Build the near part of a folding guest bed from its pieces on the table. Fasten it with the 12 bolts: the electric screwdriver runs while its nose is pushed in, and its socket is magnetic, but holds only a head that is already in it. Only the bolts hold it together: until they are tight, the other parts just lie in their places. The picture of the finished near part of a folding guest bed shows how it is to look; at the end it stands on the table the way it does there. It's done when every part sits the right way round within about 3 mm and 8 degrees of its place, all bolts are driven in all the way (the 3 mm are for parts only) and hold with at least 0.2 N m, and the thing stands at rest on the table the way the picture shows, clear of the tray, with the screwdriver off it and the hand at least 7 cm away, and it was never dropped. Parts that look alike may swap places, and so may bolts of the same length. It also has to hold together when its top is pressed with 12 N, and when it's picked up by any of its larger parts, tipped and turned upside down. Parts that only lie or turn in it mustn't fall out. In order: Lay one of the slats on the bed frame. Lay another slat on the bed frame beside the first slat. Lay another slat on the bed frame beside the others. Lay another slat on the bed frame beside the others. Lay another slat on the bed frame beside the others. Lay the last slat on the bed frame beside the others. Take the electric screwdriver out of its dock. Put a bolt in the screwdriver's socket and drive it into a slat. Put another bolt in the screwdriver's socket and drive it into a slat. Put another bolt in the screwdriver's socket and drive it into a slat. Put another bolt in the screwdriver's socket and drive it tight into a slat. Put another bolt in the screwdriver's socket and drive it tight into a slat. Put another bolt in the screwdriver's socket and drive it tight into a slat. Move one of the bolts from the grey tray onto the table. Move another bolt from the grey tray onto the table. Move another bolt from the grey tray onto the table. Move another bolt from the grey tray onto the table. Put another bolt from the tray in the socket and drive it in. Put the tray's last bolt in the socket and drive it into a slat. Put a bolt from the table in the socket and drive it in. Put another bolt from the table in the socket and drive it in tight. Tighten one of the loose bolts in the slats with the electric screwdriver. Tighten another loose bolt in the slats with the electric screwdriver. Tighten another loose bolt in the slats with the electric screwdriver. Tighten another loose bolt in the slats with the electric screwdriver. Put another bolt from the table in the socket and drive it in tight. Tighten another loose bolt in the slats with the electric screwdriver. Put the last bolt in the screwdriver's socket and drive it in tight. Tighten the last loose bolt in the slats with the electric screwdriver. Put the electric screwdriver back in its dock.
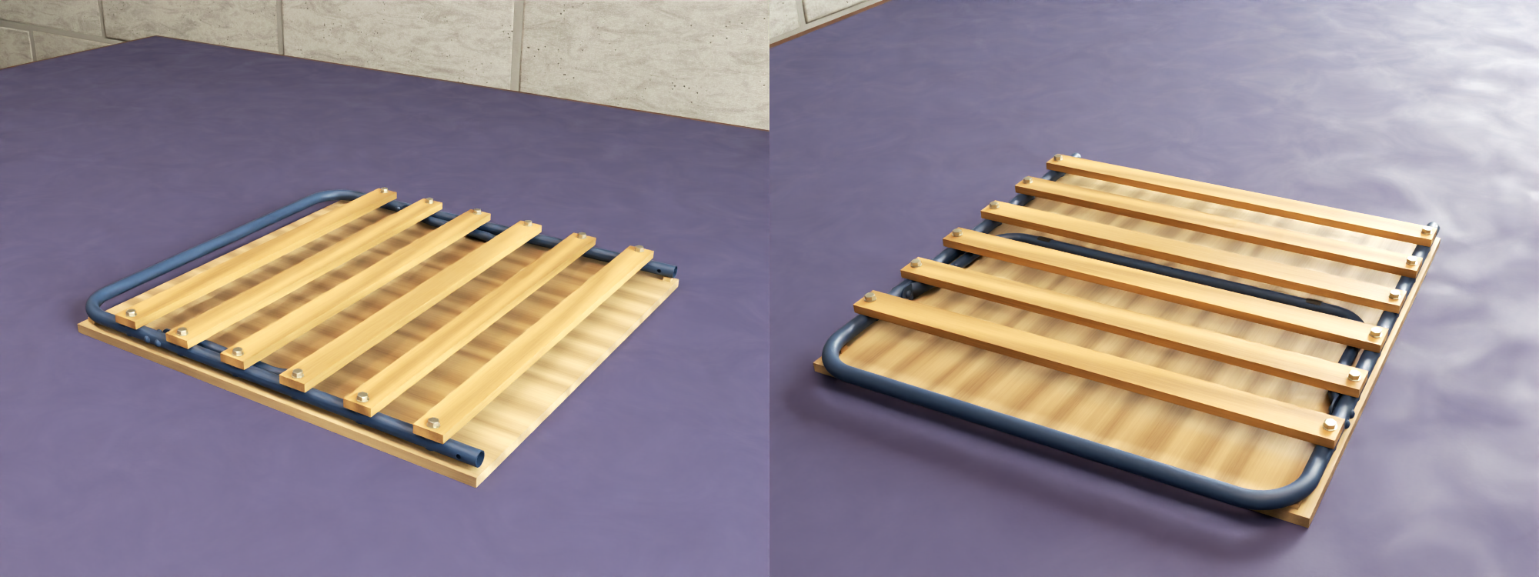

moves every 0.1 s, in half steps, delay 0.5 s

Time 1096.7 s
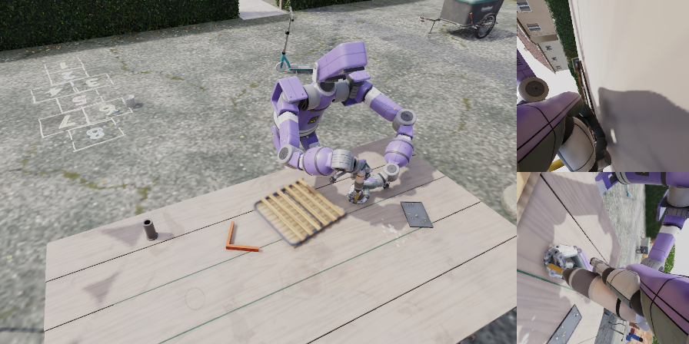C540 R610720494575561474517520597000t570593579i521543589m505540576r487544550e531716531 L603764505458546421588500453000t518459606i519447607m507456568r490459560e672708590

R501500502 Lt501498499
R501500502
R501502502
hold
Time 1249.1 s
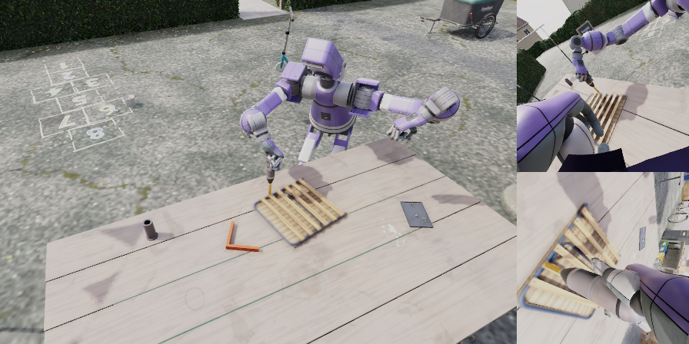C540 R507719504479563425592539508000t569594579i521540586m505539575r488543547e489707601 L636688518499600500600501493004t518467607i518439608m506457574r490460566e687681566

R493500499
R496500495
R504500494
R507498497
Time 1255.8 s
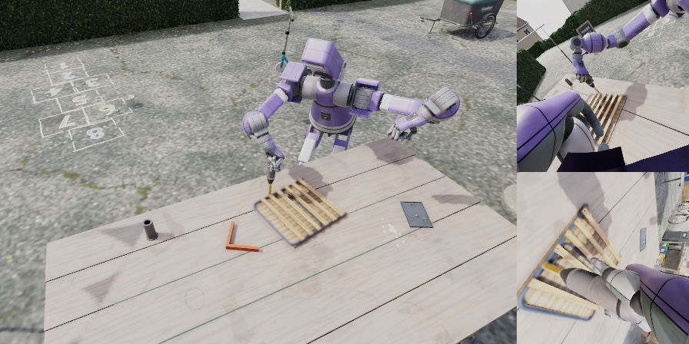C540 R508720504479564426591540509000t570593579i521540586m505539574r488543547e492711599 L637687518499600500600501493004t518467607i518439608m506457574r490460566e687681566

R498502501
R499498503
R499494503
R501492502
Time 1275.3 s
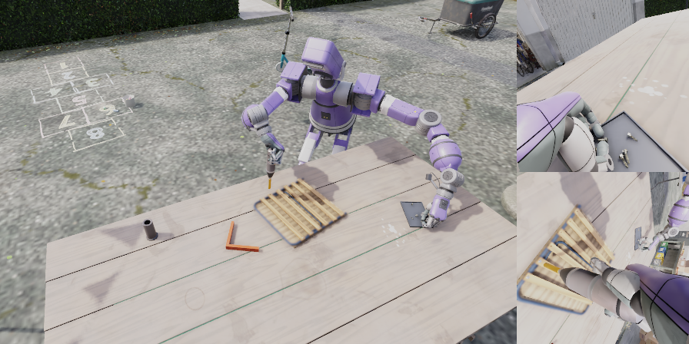C540 R507710504479563425591540508000t570593579i521540586m505539574r488543547e492706597 L670766478470595507525501597000t518463605i519442606m506457571r490460564e689697568

Lt500498500i500503500m500500497r500499497
Lt500499500i500501500
Lt500498500i500502500m500499498r500499499
Li500502500r500499499
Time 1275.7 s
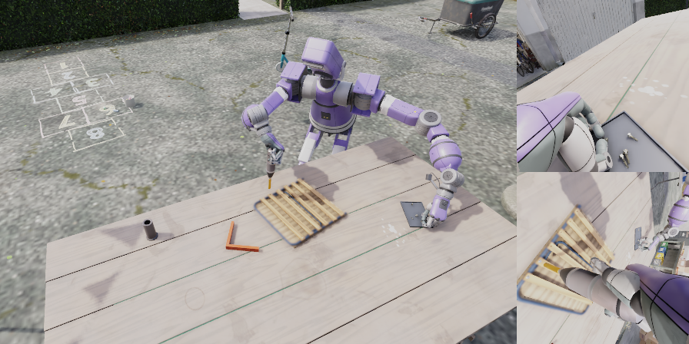C540 R507710504479563425591540508000t570593579i521540586m505539574r488543547e492706597 L670766478470595507525501597000t518462605i519443606m506457568r490460560e689697567

hold
Lt500498499i500503500m500499499r499499499
hold
Lt500498499
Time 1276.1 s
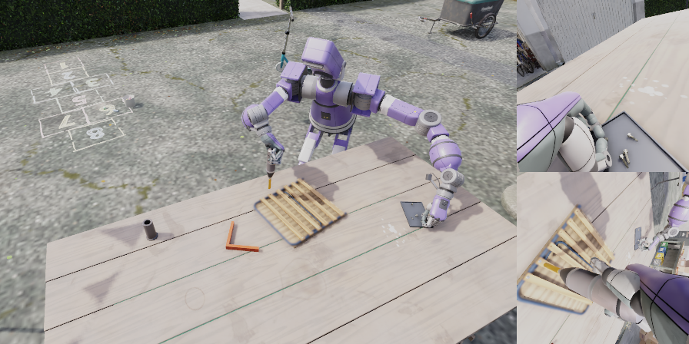C540 R507710504479563425591540508000t570593579i521540586m505539574r488543547e492706597 L670766478470595506525501597000t518460605i519445606m506457565r490458557e689697567

Li500502500
hold
Lt500498500i500501500
Lm500500501r501500501
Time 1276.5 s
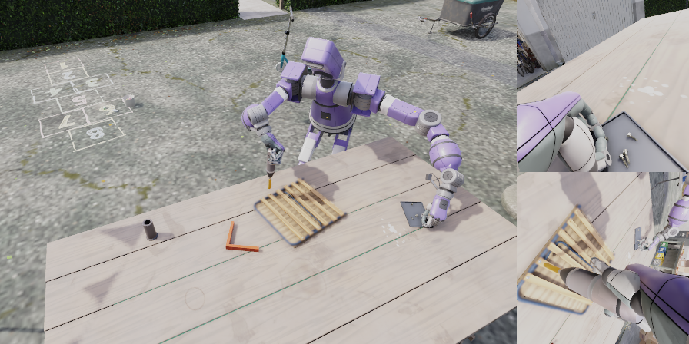C540 R507710504479563425591540508000t570593579i521540586m505539574r488543547e492706597 L670766478470595507525501597000t518459605i519447606m506455563r489457556e689697567

Lm500500502r501501502
L498500501
L500496500
L500488500i500501500
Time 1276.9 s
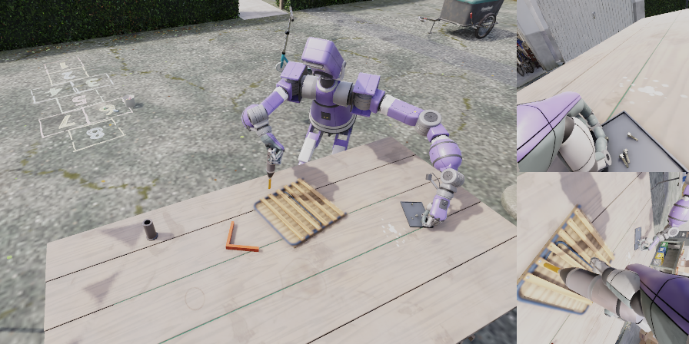C540 R507710504479563425591540508000t570593579i521540586m505539574r488543547e492706597 L670766478470595507525501597000t518459605i519447606m506455563r489457556e689697567

L500480500m500501501
L499472503t500499500i500501500r500500501
L500502500m500500502
Lr500500501
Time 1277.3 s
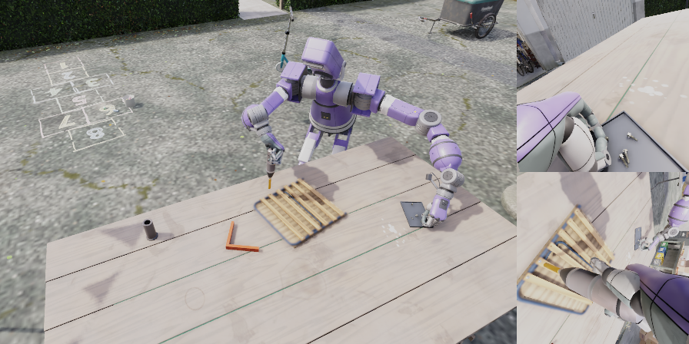C540 R507710504479563425591540508000t570593579i521540586m505539574r488543547e492706597 L670765478470595507525501597000t517459605i519447606m506455565r490458558e689696568

Lm500500501
Lr500500501
hold
hold
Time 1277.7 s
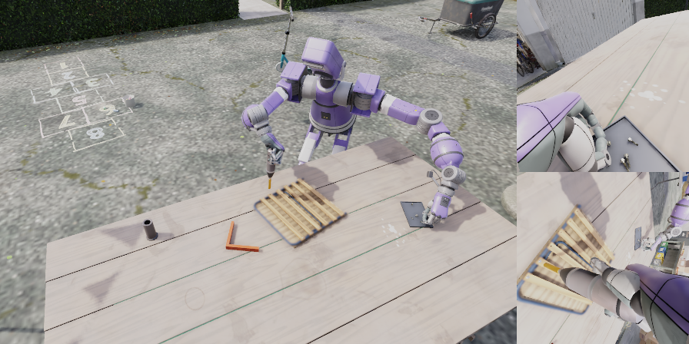C540 R507710504479563425591540508000t570593579i521540586m505539574r488543547e492706597 L670762478470595507525501597000t517459606i519447607m506456566r490458558e690696568

L501488502m500500501
L501466502
L501462502
L500478500
Lr500501501
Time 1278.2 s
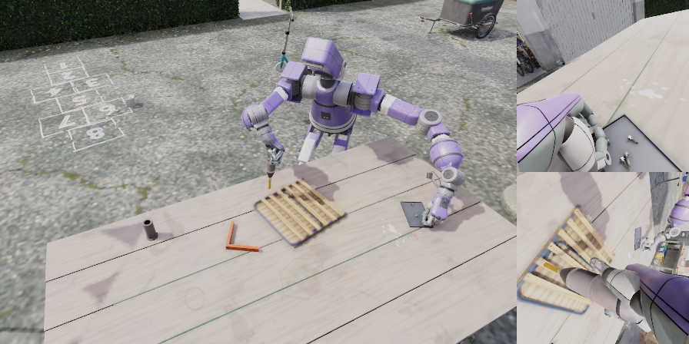C540 R507710504479563425591540508000t570593579i521540586m505539574r488543547e492706597 L670764478470595507525501597000t517459606i519447607m506456567r490458560e689696568

hold
hold
Lm500500501
L500494500t500501500i500499500m500500502r500500501
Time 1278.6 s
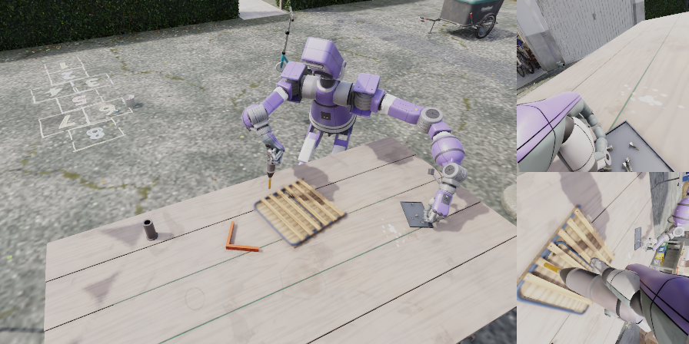C540 R507710504479563425591540508000t570593579i521540586m505539574r488543547e492706597 L670758478470595507525501597000t517459606i519447607m506456567r490458560e691694569

L500492500t500506501i499495501m500500502r500501504
L500492500t500508502i499493501m500500502r500501505
Lt500507500m500500502
Lm500500502r500500502
Lm500500502
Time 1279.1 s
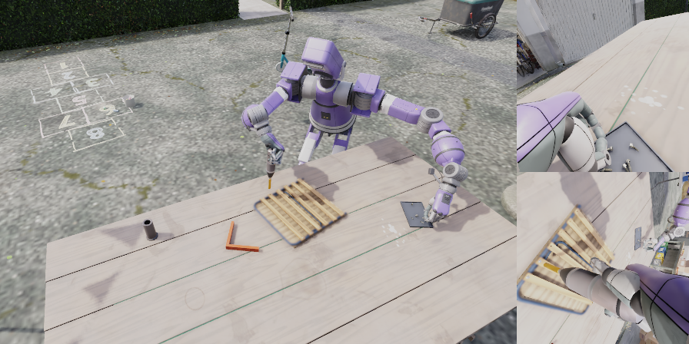C540 R507710504479563425591540508000t570593579i521540586m505539574r488543547e492706597 L670758478470595507525501597000t517459606i519446607m507456568r490459561e691694569

Lm500500502
Lm500500502
Lm500500502
hold
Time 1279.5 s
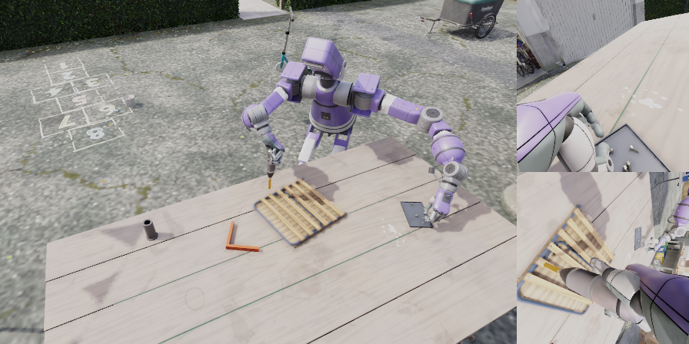C540 R507710504479563425591540508000t570593579i521540586m505539574r488543547e492706597 L670756478470595507525501597005t517467606i518439608m507456571r490460566e691694569

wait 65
L509502500496494500500
L519504498492488502500
L525506497490484502500
L525504497488484503500
L517504499492490502500
hold
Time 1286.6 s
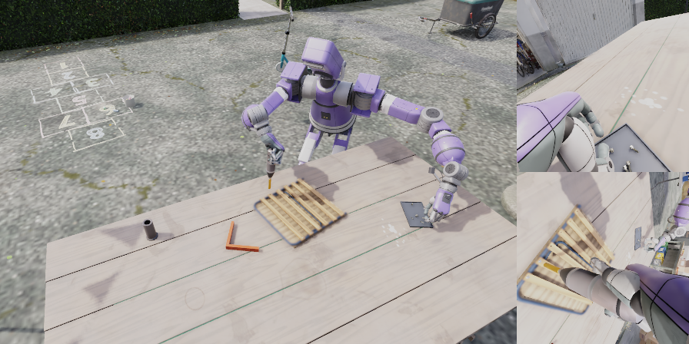C540 R507710504479563425591540508000t570593579i521540586m505539574r488543547e492706597 L670757478470595507525501597005t517468606i518439608m507457574r490460566e691694570

hold
hold
hold
hold
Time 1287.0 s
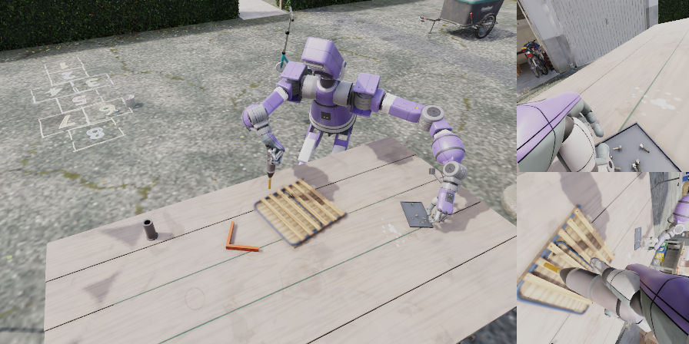C540 R507710504479563425591540508000t570593579i521540586m505539574r488543547e492706597 L675758477468595496514509599005t517468606i518439608m507457574r490460566e694693573

hold
hold
hold
hold
L500500500500498500500
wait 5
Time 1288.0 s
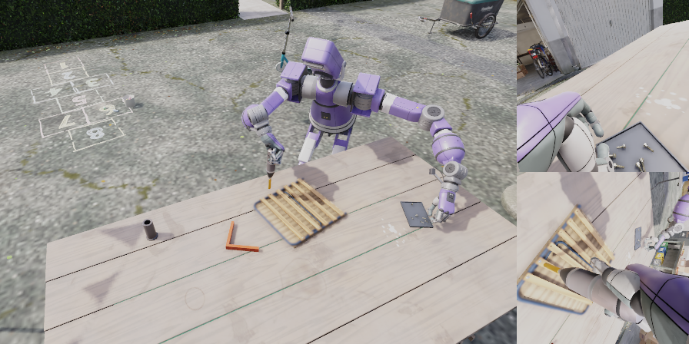C540 R507710504479563425591540508000t570593579i521540586m505539574r488543547e492706597 L675758477468595496513509599005t517468606i518439608m507457574r490460566e694693573

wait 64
L494504501502506499500
L487508502504514500500
L479514503508520498500
L478518504510522498500
L479520503508520498500
L486520504506514499500
L493518503504508498500
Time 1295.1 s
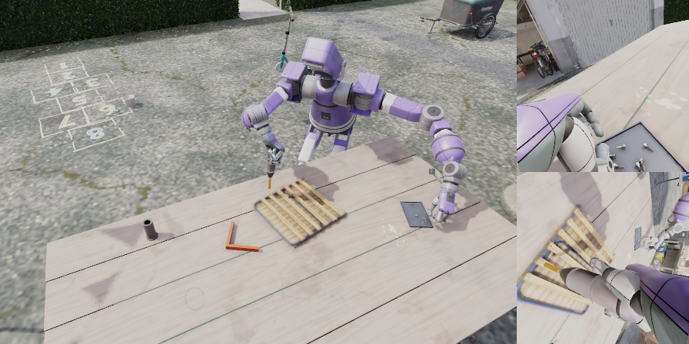C540 R508710504479563425591540508000t570593579i521540586m505539574r488543547e492706597 L674758477468595497516508598005t517468606i518439608m507457574r490460566e693694572

L498514501502504499500
L500510500
hold
hold
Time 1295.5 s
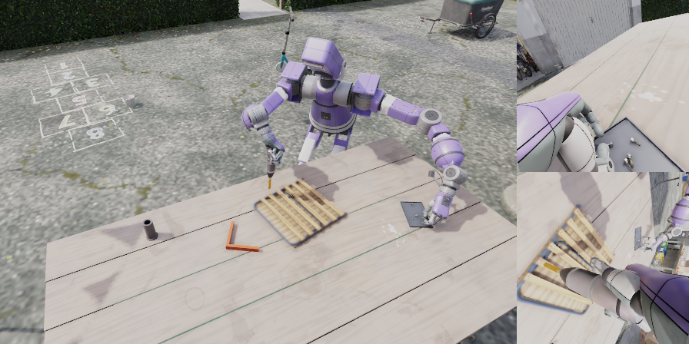C540 R507710504479563425591540508000t570593579i521540586m505539574r488543547e492706597 L670762478470595508530502595005t517468606i518439608m507457574r490460566e689697567

hold
hold
hold
hold
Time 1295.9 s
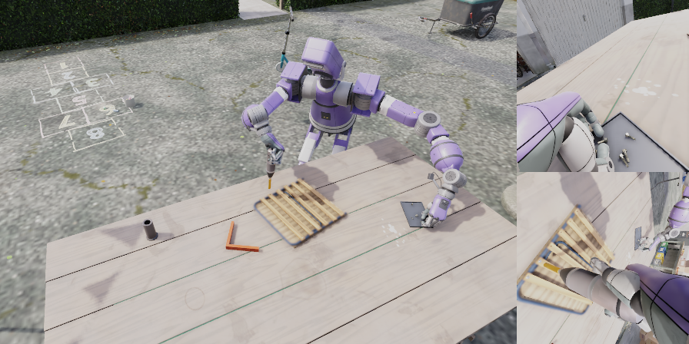C540 R507710504479563425591540508000t570593579i521540586m505539574r488543547e492706597 L669765478470595510532501595005t517468606i518439608m507457574r490460566e687698566

hold
L501502502
hold
L500504500
hold
L500500500
Li500499500
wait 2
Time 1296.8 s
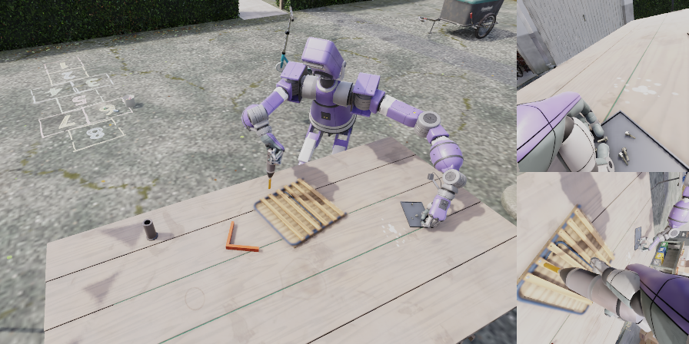C540 R507710504479563425591540508000t570593579i521540586m505539574r488543547e492706597 L669765478470595510532501595005t517468606i518439608m507457574r490460566e688698566

hold
hold
hold
hold
hold
L500502500
L500504500
L500500500
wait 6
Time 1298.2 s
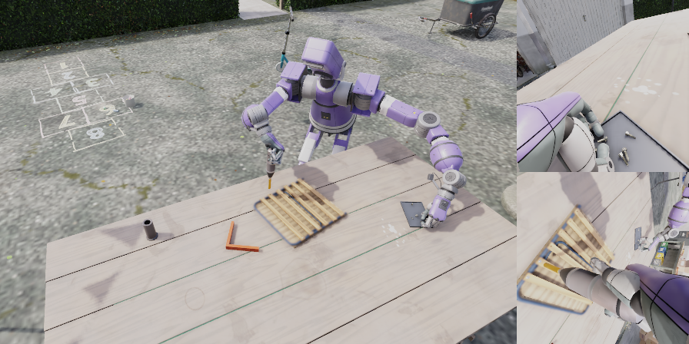C540 R507710504479563425591540508000t570593579i521540586m505539574r488543547e492706597 L669765478470595509532501595005t517468606i518439608m507456574r490460566e687698566

hold
L500502500
L500504500t500498500i500502500
L500504500t500499500i500502499
Lt501496499i501504499m500500498r500500498
Lt501496498i501504498m500500497r500500497
Lm500500497r500500497
Lt500498499i500503499m500500497r500500497
Lt500500501i500501500m500500497r500500497
Lt500499500i500502500m500500497r500500497
Lt500498500i500502500m500500497r500500497
Lm500500497r500499497
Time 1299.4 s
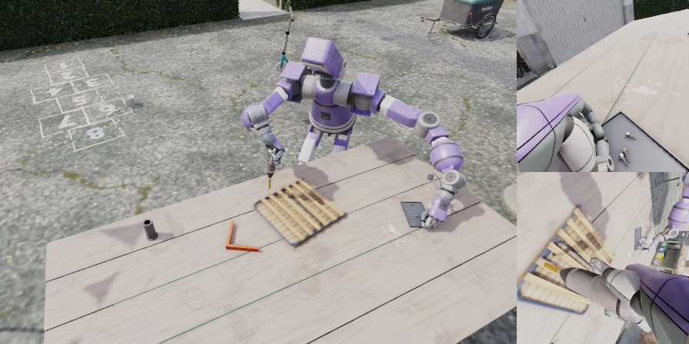C540 R507710504479563425591540508000t570593579i521540586m505539574r488543547e492706597 L669766478470595509532501595000t518463605i519442606m507456572r490460564e687698566

Lt500499500m500500497
Lt500498500i500502500
Lm500499498r500499499
L500500500500500500500i500502500
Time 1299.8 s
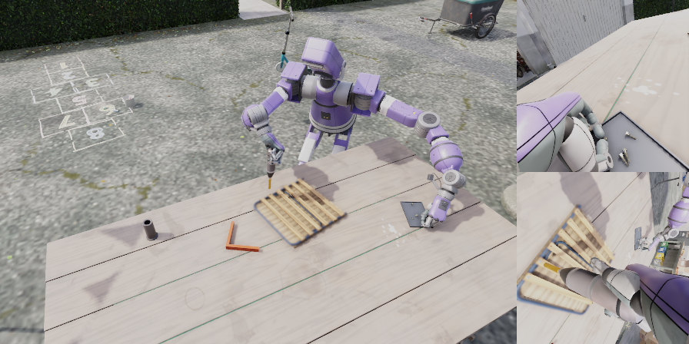C540 R507710504479563425591540508000t570593579i521540586m505539574r488543547e492706597 L669766478470595509532501595000t518462605i519444606m507456568r490460560e687698566

Lt500498499i500502500m500499499r500499499
Lr499499499
Lt500497499i500502500
Lm500500499r500499499
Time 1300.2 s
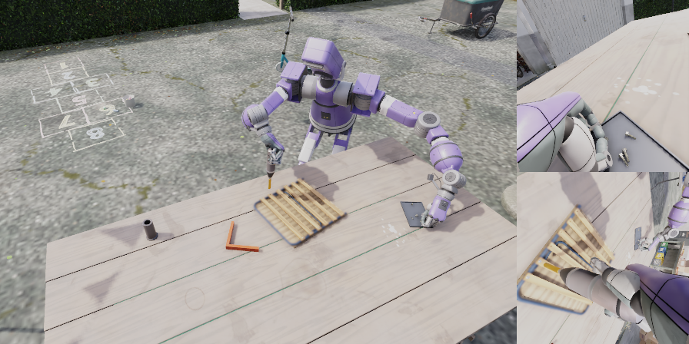C540 R507710504479563425591540508000t570593579i521540586m505539574r488543547e492706597 L669766478470595509532501595000t518460605i519446606m507456564r490459557e687698566

Lt500498500m499500500
L501502502m500500501r500500501
L501504502m500500502r500501502
hold
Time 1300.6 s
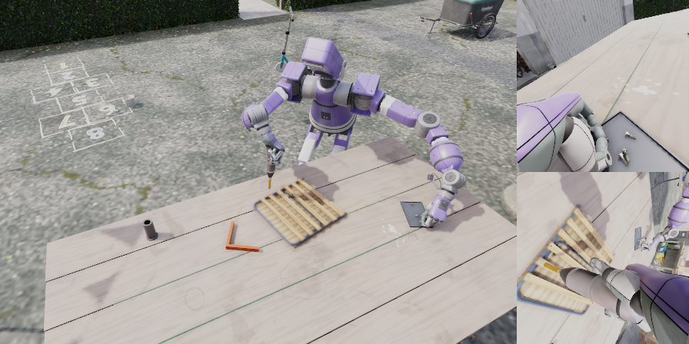C540 R507710504479563425591540508000t570593579i521540586m505539574r488543547e492706597 L669766478470595509532501595000t518460605i519447606m507455563r490457556e687698566

hold
hold
Lm500500501
Lr500500501
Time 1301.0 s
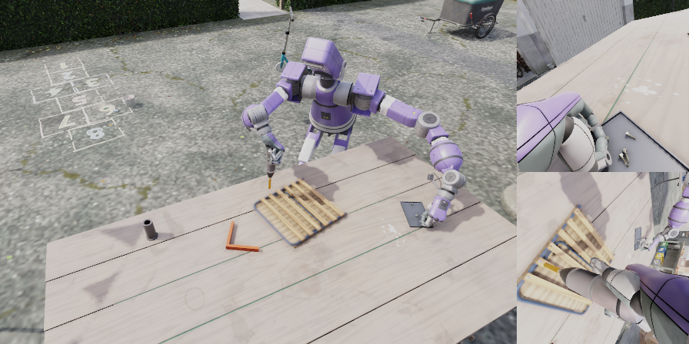C540 R507710504479563425591540508000t570593579i521540586m505539574r488543547e492706597 L669766478470595509532501595000t518459605i519447606m506455563r490457556e687698566

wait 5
L501498502r500500499
L501492502i500501500
L501484502i500501500r500501500
L500476500t500499500
L500468500m500501501r500500501
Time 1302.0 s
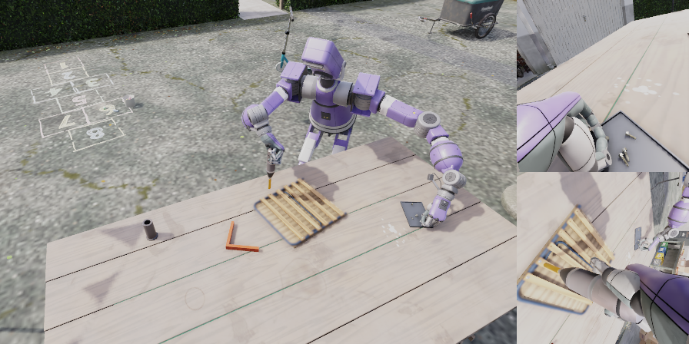C540 R507710504479563425591540508000t570593579i521540586m505539574r488543547e492706597 L669766478470595509532501595000t518459605i519448606m507455565r490458558e687698566

L502466499r500500501
L503478501m500500502r500500501
Lr500500501
Lm500500501r500500501
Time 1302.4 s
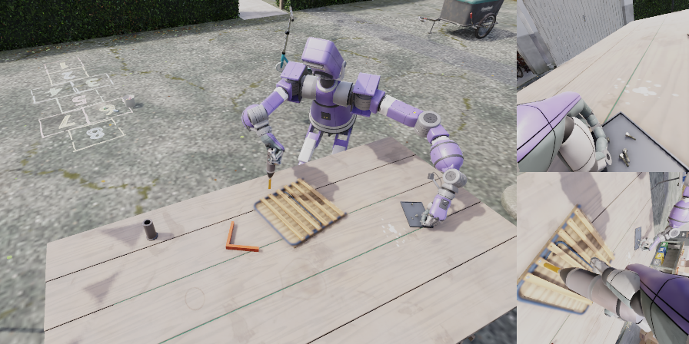C540 R507710504479563425591540508000t570593579i521540586m505539574r488543547e492706597 L669763478470595509532501595000t518459605i519447607m507455565r490458558e688697567

hold
Li500501500
L500496500t500501500i500499500m500500502r500501502
L500490500t499505500i499495500m500500505r500501504
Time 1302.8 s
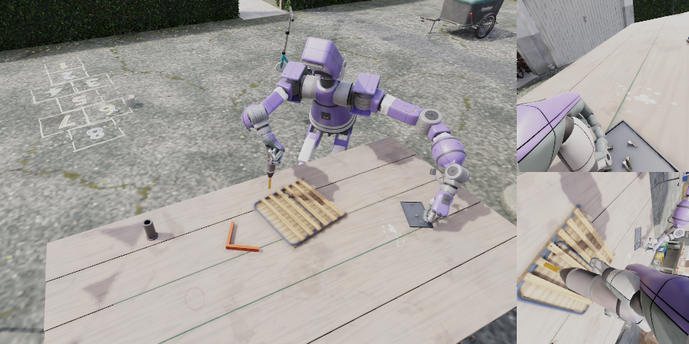C540 R507710504479563425591540508000t570593579i521540586m505539574r488543547e492706597 L670758478470595509532501595000t518460606i519447607m507456567r490458559e689695568

Lt500507501i499492500m500500505r500501505
Lm499500505r500501504
Lm499500502
Lt500502500m500500501r500500501
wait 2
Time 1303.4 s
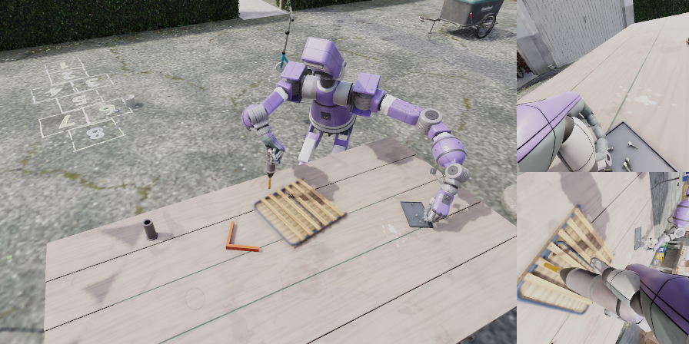C540 R507710504479563425591540508000t570593579i521540586m505539574r488543547e492706597 L670757478470595509532501595000t517462606i519444607m507456571r490459563e689695568

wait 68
L500496500
L500478500
L500460500
L500444500
L501440502
L500442500
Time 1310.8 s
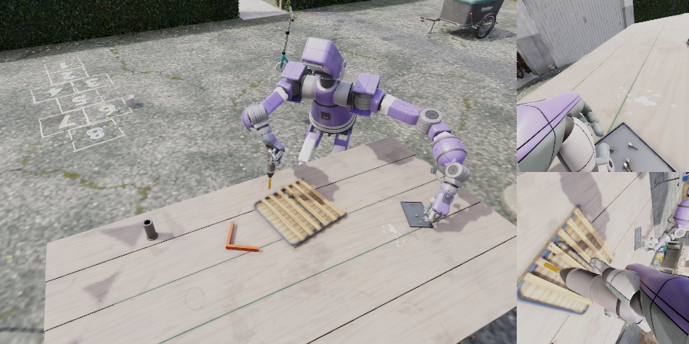C540 R507710504479563425591540508000t570593579i521539586m505539574r488543547e492706597 L670757478470595509532501595005t518467606i518439607m506456574r490460566e689695568

L498454501
L500474500
hold
hold
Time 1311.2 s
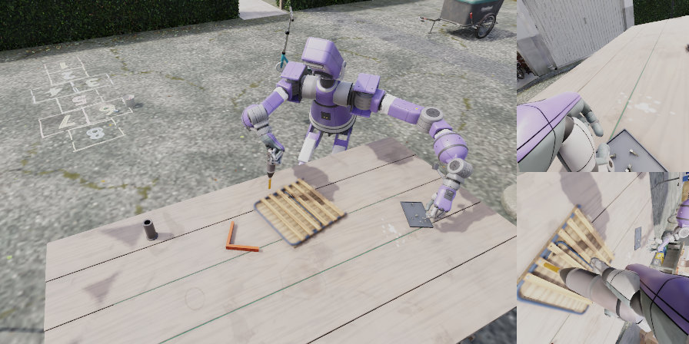C540 R507710504479563425591540508000t570593579i521539586m505539574r488543547e492706597 L670748478470595509532501595005t518467606i518439607m506456574r490460566e691692569

hold
hold
Lt500499499i500500503
Lt500495495i499502510
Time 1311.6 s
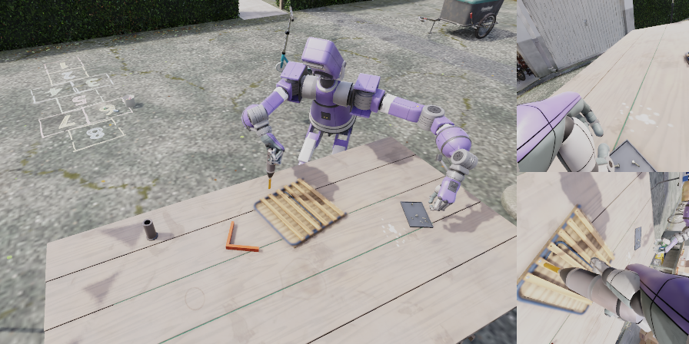C540 R507710504479563425591540508000t570593579i521539586m505539574r488543547e492706597 L669740478470595509532501595005t518467606i518439607m506456574r490460566e691691570

Lt501490485i499511515
Lt503490480i499513512
Lt503494481i500509506
Li501505501
Lt501499495i501504499
Lt500500498i500503499
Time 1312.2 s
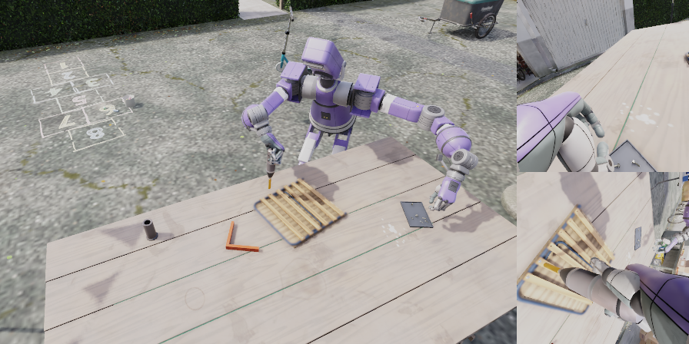C540 R507710504479563425591540508000t570593579i521539586m505539574r488543547e492706597 L670740478470595509532501595000t518462600i517441619m506456574r490460566e691691570

hold
Lt500500499
hold
L496516506
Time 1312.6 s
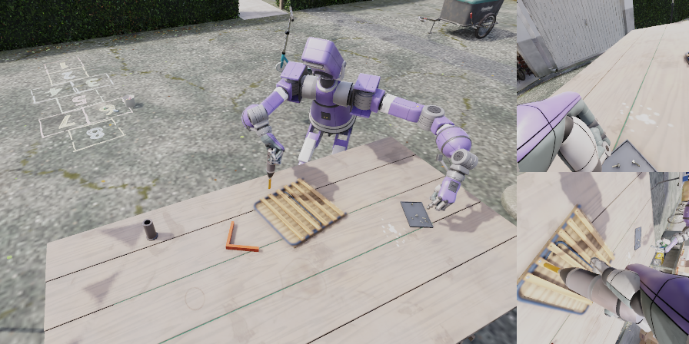C540 R507710504479563425591540508000t570593579i521539586m505539574r488543547e492706597 L669740478470595509532501595000t521456582i517451625m506456574r490460566e691691570

L494536510
L492552515
L488560517
L489558514
L493554512
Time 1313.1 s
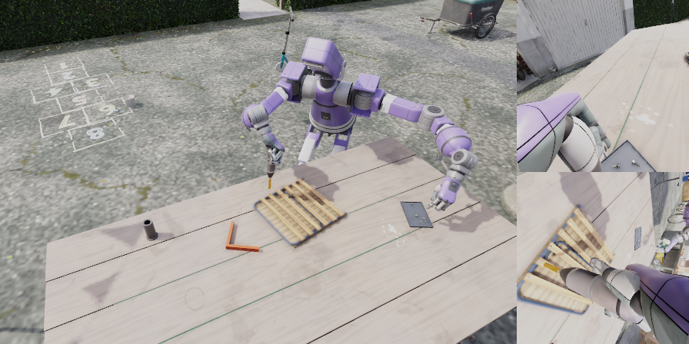C540 R507710504479563425591540508000t570593579i521539586m505539574r488543547e492706597 L669741479470595509532501595000t521456581i517452624m506456574r490460566e691691570

L495538509
L497524504
L500514500
L500510500
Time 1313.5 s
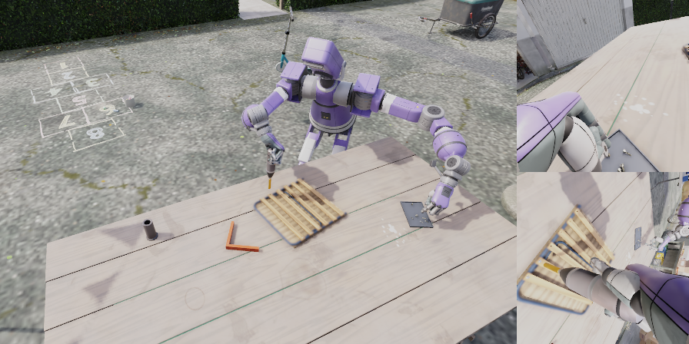C540 R507710504479563425591540508000t570593579i521539586m505539574r488543547e492706597 L667753482470595509532501595000t521456581i517452624m506456574r490460566e693693572

L500508500
L500508500
L501506502
L503504505
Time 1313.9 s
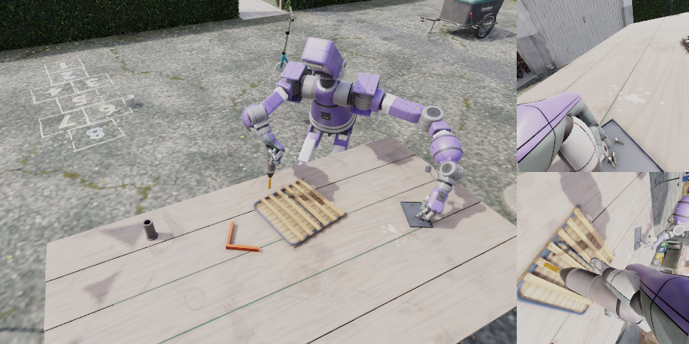C540 R507710504479563425591540508000t570593579i521539586m505539574r488543547e492706597 L666759483470595509532501595000t521456581i517452624m506456574r490460566e692694572

L505502506
L505500506
L505498506
L506498508
